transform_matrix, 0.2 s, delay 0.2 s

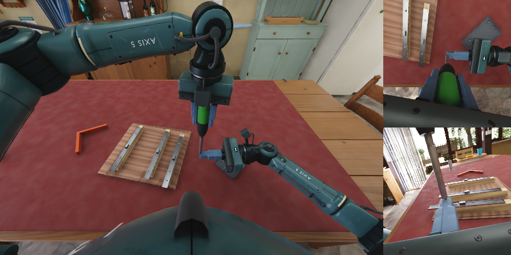R 402 -39 110, 2 100 -7, 100 -2 1, 0. L 402 -30 270, 0 0 -100, -23 -97 0, 31. Base. Head 0 45. Camera 111 0 533, 71 0 -71, 0 -100 0
right matrix: -0.004 1.000 0.015 0.402 0.065 -0.015 0.998 -0.039 0.998 0.005 -0.065 0.110; gripper: 0.000
left matrix: 0.974 -0.227 0.001 0.402 -0.227 -0.974 0.004 -0.030 0.000 -0.004 -1.000 0.270; gripper: 0.031
base: 0.000 0.000 0.000
head: 0.000 0.784

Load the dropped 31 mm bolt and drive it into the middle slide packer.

right matrix: -0.005 1.000 0.014 0.402 0.063 -0.014 0.998 -0.039 0.998 0.006 -0.063 0.111
left matrix: 0.907 -0.421 0.005 0.402 -0.421 -0.907 0.004 -0.031 0.003 -0.005 -1.000 0.268; gripper: 0.000
head: 0.003 0.784
